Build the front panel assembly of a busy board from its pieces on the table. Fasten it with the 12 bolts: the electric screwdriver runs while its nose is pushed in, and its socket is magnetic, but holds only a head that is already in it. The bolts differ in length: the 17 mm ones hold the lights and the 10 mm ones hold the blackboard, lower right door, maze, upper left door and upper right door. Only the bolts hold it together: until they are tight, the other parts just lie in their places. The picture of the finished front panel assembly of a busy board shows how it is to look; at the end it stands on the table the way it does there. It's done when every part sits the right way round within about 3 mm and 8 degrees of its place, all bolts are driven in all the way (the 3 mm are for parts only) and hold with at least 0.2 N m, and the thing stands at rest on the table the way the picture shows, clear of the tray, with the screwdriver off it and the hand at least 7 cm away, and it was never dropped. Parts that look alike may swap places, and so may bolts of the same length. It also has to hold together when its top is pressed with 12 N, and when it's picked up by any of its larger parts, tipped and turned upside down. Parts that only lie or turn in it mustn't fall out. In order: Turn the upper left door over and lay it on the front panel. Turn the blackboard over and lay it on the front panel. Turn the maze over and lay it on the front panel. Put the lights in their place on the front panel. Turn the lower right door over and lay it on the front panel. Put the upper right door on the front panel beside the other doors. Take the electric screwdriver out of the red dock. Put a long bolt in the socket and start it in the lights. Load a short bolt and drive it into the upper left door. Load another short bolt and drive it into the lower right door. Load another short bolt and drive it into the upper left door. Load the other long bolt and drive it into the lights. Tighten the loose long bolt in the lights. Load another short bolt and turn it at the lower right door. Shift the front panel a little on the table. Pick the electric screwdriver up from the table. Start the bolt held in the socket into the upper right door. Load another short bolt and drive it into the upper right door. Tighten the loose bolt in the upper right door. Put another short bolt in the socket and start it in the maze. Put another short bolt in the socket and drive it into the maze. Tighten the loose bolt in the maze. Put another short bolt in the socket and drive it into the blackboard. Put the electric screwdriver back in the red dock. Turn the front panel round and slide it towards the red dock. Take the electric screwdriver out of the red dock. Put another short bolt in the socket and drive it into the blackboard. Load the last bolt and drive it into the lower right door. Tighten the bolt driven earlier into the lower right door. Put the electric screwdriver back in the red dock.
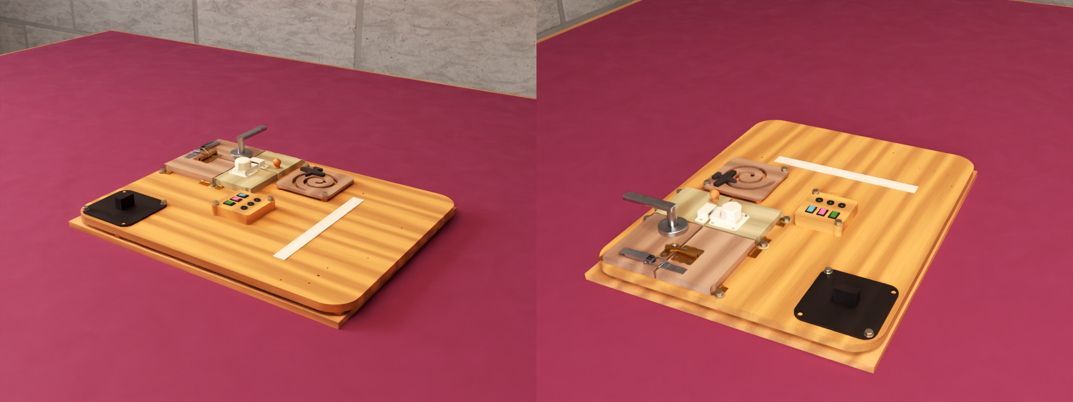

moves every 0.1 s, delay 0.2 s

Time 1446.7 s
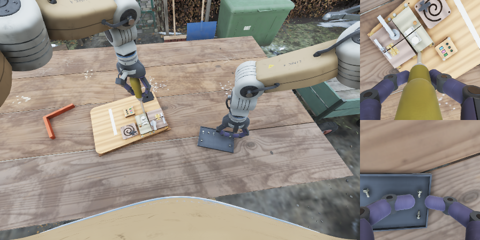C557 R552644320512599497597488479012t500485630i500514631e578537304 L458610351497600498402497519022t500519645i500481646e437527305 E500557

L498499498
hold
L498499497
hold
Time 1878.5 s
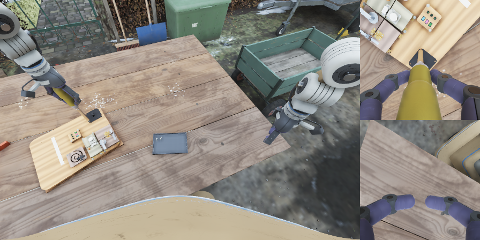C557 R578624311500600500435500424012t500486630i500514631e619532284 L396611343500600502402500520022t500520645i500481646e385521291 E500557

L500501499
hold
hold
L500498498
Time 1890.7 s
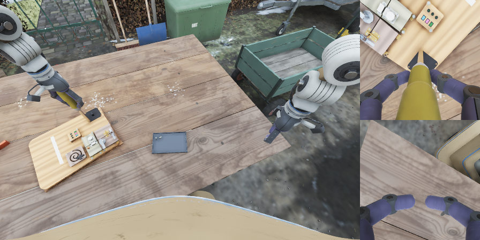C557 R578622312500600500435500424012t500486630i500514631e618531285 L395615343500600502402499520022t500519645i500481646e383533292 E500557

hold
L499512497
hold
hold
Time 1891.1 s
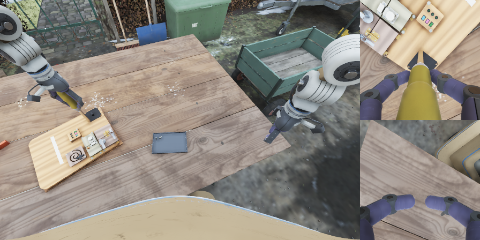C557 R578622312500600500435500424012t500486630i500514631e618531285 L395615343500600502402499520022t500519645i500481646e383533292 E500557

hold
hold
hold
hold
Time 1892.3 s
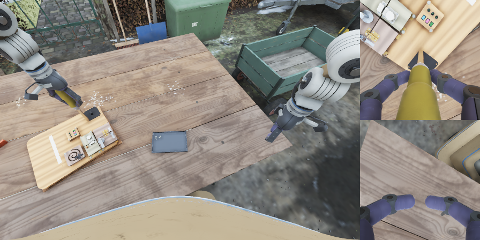C557 R578620312500600500435500424012t500486630i500514631e618530284 L395613343500600503402499520022t500519645i500481646e383534292 E500557

hold
hold
hold
hold
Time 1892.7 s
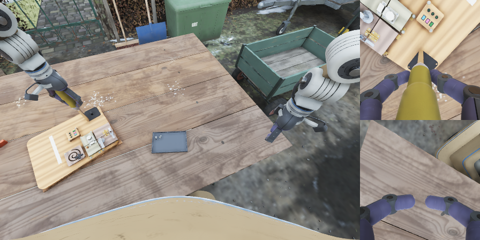C557 R578620311500600500435500424012t500486630i500514631e618530285 L395613343500600503402499520022t500519645i500481646e382534292 E500557

hold
hold
hold
hold
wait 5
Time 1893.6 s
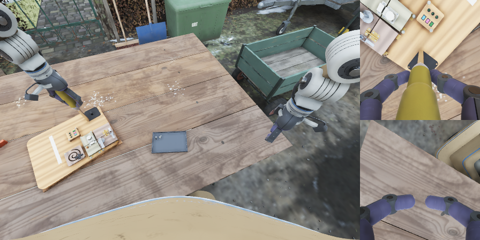C557 R578620311500600500435500424012t500486630i500514631e618530285 L395614343500600503402500520022t500519645i500481646e382534292 E500557

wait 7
L499508497
L500500498
L500495499
L500495498
hold
hold
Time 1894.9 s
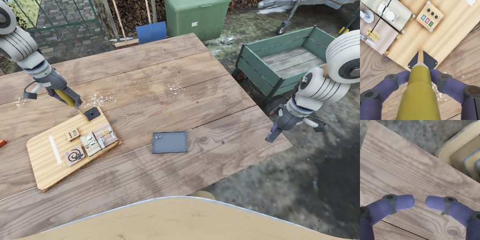C557 R578620311500600500435500424012t500486630i500514631e619530284 L395612343500600502402500520022t500520645i500481646e383533291 E500557

L501498498
hold
hold
hold
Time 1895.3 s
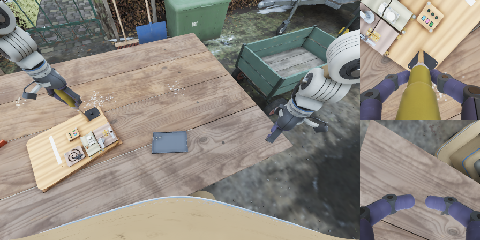C557 R578620311500600500435500424012t500486630i500514631e619529283 L396612342500600502402500520022t500520645i500481646e383533291 E500557

hold
Lt500473487i500539477
Lt500478491i500532484
Lt500484494i500523490
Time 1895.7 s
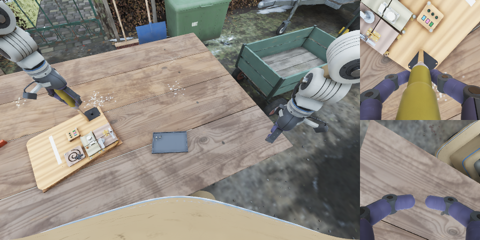C557 R578620311500600500435500424012t500486630i500514631e619529283 L396612342500600502402500520022t500520645i500481646e383533291 E500557

L500497498t500489497i500516494e504496503
Re499501502 Lt500492498i500512496
L501497499t500494498i500509497
L501497498t500495499i500507498e504496502
Lt500496499i500506498
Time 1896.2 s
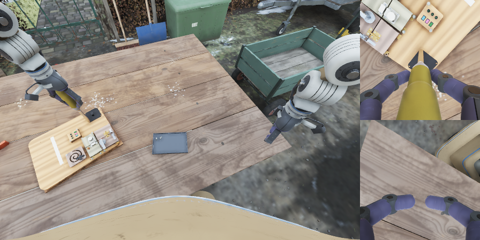C557 R578622311500600500435500424012t500486630i500514631e619531284 L396614343500600502402500520024t500521646i500481647e383534291 E500557

L500497499499500500500i500505498
L500497499498500500500t500496499e509495506
Re498499501 L501497499498500501500i500504499
L501497498498500501500t500497499e509495506
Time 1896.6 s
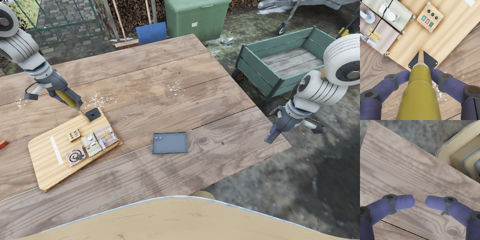C557 R578622311500600500435500424012t500486630i500514631e619532284 L396613343500600501402500520025t500522647i500480647e384532291 E500557

hold
L500499498499500501500
L500501498i500504499e506498504
hold
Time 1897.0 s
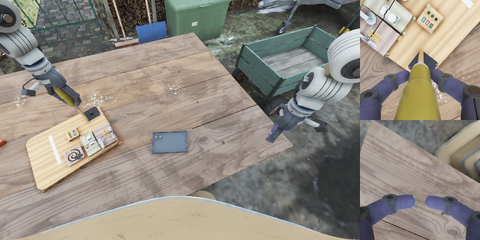C557 R578619311500600500435500424012t500486630i500514631e619529283 L396611343500600499402500520026t500522647i500479647e386527292 E500557

L500501498
L500502498t500498499e504499503
L500502498
hold
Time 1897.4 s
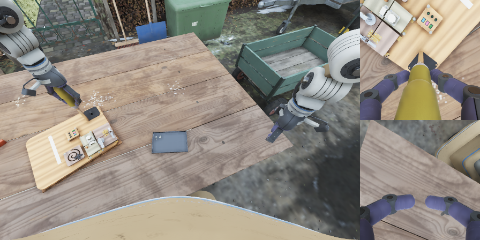C557 R578619311500600500435500424012t500486630i500514631e619529284 L396611343499600498402499520026t500521646i500479647e387526293 E500557

hold
hold
hold
hold
hold
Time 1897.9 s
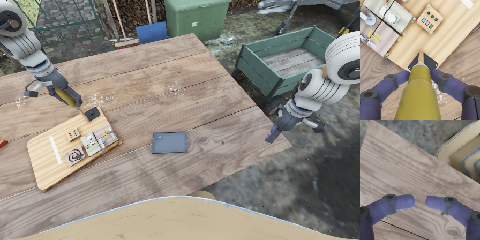C557 R578621311500600500435500424012t500486630i500514631e619529284 L396612343499600498402499520026t500522646i500479647e387527293 E500557

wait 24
Lt500499500i500502500
Lt500499500i500501500
L500500498t500502500i500498500e504497502
Lt500504500i500496500
Lt500505500i500495500
Lt500503500i500495500
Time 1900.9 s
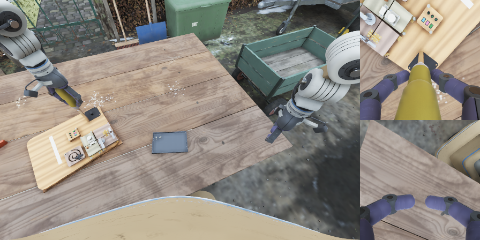C557 R578620311500600500435500424012t500486630i500514631e619529284 L396612343499600498402499520028t500523646i500478647e387526293 E500557

Li500497500
Li500499499
Lt500501500i500499499
hold
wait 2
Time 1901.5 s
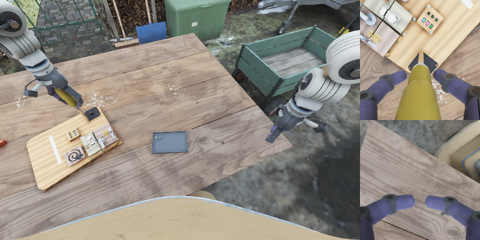C557 R578620311500600500435500424012t500486630i500514631e619529284 L396612343499600498402499520038t500527646i500473647e387525293 E500557

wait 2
Lt500494500i500505500
hold
Lt500494500i500505500
Lt500494500i500505500
Lt500499500i500505500
Li500505500
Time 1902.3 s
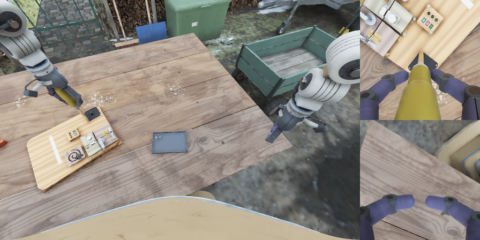C557 R578620311500600500435500424012t500486630i500514631e619529284 L396612343499600498402499520029t500522646i500477646e387525293 E500557

Lt500488496i500514495
Lt500475489i500530485
Lt500466482i500542474
hold
Li500542474
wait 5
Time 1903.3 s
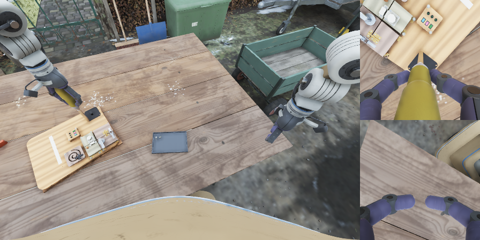C557 R578620311500600500435500424012t500486630i500514631e619529284 L396612343498600498402499520022t500519646i500481646e387525293 E500557

hold
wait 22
L500498499
L500496499
L500490498
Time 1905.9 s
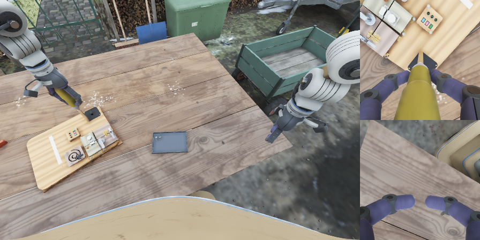C557 R578620311500600500435500424012t500486630i500514631e619529284 L396612343498600498402499520022t500519646i500481646e387525293 E500557

L501482498e503487499
L499472495
L496466491e499476493
L492462485500499499500
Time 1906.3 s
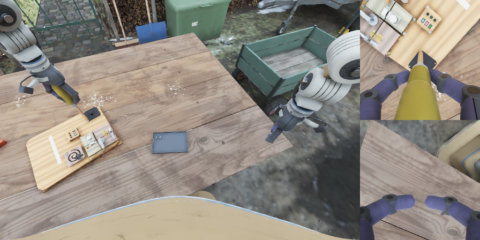C557 R578620311500600500435500424012t500486630i500514631e619529283 L396607342499600498402499521022t500519646i500481646e388522292 E500557

L489463481e490474482
L487464478500500499500i500543473
L487467477500500499500e490479479
L490475482
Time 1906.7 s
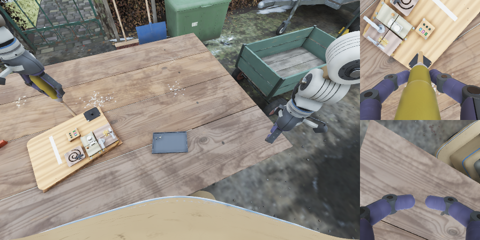C557 R578620311500600500435500424012t500486630i500514631e619529284 L392595338500600499402500520022t500519646i500481646e383512286 E500557

L494482488500499499500e499488491
L497490493
L499495497
hold
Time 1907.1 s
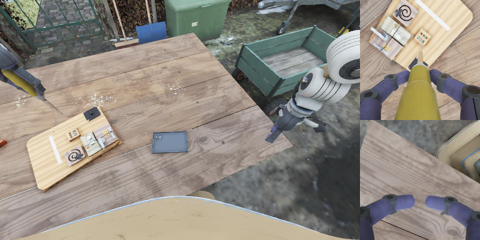C557 R578620311500600500435500424012t500486630i500514631e619529284 L388583330502600500402502519022t500519646i500481646e379505278 E500557

hold
L501498498
hold
B500501501
B497509509
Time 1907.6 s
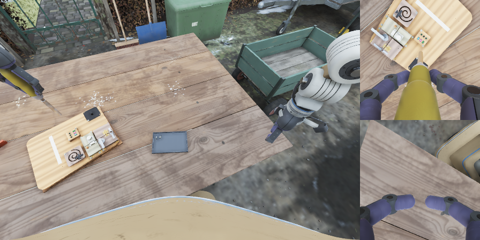C557 R578620311500600500435500424012t500486630i500514631e619529284 L388583330502600499402502519022t500519646i500481646e379504277 E500557

B493522523
Lt500469484 B489534536
B486543545
B484547548
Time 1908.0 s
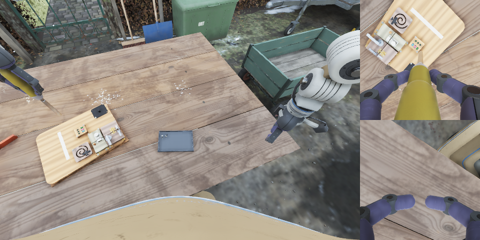C557 R577620311500600500435500424012t500486630i500514631e620529282 L387582330501600499402501519022t500519646i500481646e379504279 E500557

B485544546
B488537539
B492525527
B496512513
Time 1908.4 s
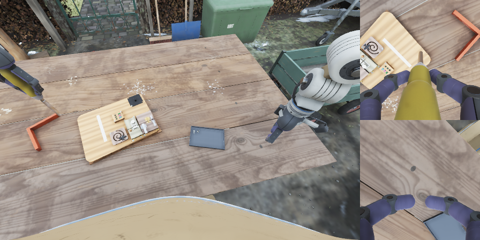C557 R579620311501600500435501424012t500486630i500514631e623529282 L388583330502600499402502519022t500519646i500481646e383504280 E500557

B498512512
B498523522
L495500498500500500500 B497537536
B495546546
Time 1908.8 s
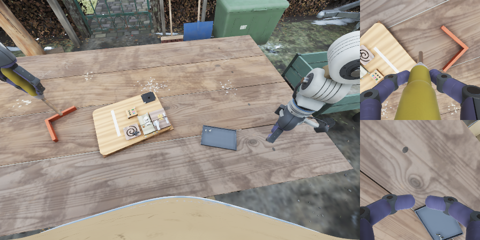C557 R578621311499600500435500424012t500486630i500514631e619529282 L388582330501600499402501519022t500519646i500481646e379504279 E500557

B495549550
B495546547
B496538538
B498526526
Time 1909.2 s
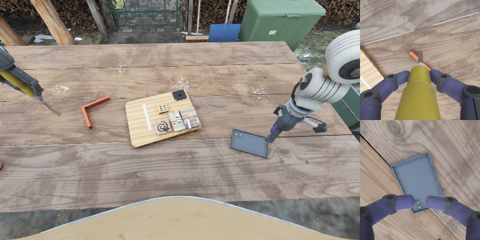C557 R579619311501600500435501424012t500486630i500514631e624529282 L388584330502600499402502519022t500519646i500481646e383504279 E500557

B499512512
B501514513
B504526526
B505540540
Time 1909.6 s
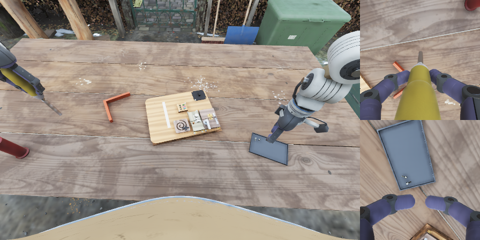C557 R579620311500600500435500424012t500486630i500514631e621529283 L389583330501600499402501519022t500519646i500481646e381504278 E500557

B505549548
B506552551
B506546546
B504535535
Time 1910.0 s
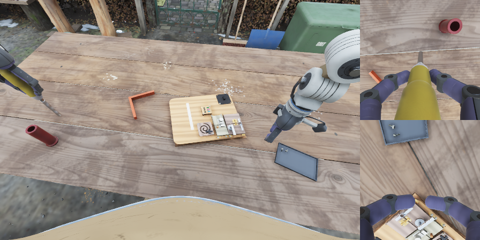C557 R577620311500600500435500424012t500486630i500514631e618529284 L387583330501600499402501519022t500519646i500481646e378504277 E500557

B502520520
hold
hold
hold
